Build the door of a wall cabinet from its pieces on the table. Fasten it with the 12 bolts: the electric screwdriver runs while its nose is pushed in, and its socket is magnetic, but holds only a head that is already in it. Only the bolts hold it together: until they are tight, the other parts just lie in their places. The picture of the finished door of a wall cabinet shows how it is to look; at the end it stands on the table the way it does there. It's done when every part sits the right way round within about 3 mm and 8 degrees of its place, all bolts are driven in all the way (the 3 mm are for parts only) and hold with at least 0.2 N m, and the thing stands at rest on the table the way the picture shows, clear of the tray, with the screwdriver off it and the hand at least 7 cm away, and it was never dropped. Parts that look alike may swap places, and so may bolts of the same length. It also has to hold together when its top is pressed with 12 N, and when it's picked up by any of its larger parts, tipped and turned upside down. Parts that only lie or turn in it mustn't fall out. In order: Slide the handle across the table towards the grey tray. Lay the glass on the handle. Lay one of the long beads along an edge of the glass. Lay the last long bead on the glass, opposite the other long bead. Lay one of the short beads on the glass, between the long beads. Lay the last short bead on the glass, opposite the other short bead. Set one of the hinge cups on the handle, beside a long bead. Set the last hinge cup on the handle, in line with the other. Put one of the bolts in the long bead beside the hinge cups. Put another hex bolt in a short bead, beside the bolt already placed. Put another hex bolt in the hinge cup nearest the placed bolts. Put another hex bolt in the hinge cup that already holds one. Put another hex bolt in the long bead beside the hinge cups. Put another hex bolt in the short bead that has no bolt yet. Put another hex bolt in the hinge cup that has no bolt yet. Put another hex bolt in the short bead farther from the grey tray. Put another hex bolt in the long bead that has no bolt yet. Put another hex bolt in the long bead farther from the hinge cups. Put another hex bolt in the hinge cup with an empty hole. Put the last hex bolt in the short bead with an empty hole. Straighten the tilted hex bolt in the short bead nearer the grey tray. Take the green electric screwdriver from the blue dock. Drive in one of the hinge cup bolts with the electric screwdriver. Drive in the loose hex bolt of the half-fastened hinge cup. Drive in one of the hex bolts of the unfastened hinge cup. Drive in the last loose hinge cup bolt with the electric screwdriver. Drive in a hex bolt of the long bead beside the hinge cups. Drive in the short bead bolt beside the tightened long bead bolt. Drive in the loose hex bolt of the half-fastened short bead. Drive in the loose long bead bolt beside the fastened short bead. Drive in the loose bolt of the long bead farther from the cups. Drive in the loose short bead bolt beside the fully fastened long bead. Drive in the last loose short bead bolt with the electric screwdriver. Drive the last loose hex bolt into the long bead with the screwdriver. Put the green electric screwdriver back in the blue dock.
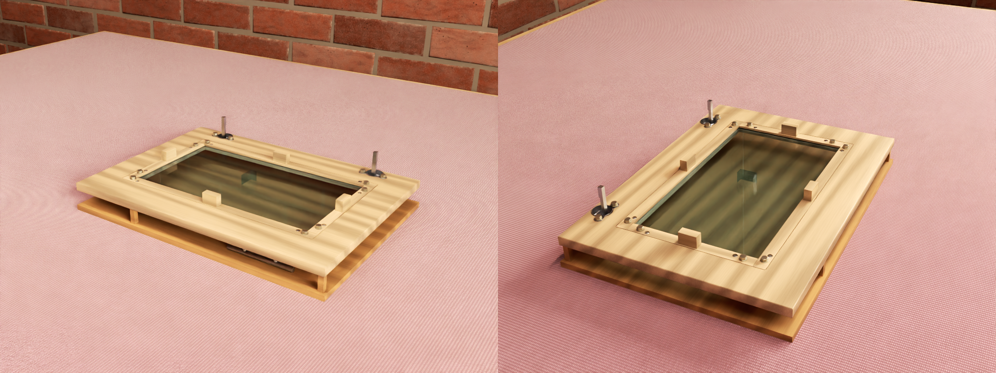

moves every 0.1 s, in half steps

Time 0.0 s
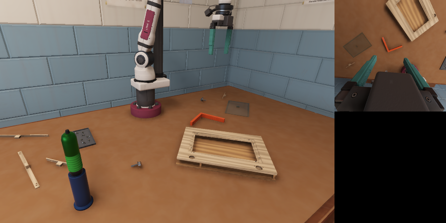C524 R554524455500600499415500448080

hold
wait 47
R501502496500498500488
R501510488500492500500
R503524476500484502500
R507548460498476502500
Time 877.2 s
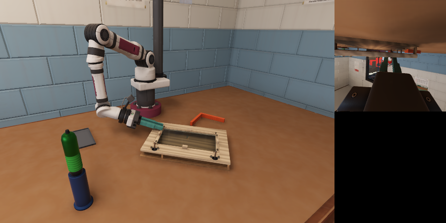C524 R495596422595532502499498600012

hold
hold
hold
hold
hold
hold
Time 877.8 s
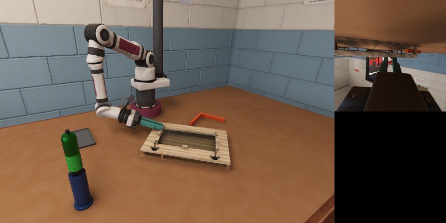C524 R495596422595532502499498600012

hold
hold
hold
hold
hold
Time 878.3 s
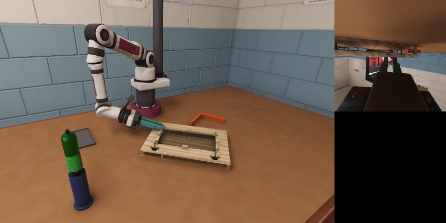C524 R495596422595532502499498600012

hold
hold
hold
hold
hold
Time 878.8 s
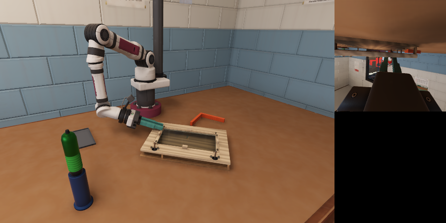C524 R495596422595532502499498600012

hold
hold
hold
hold
hold
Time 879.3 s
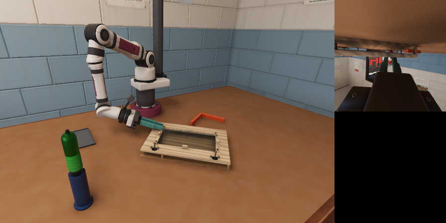C524 R495596422595532502499498600012

hold
hold
hold
hold
hold
hold
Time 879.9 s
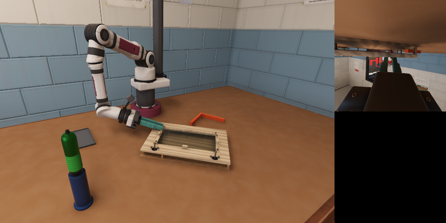C524 R495596422595532502499498600012

hold
hold
hold
hold
hold
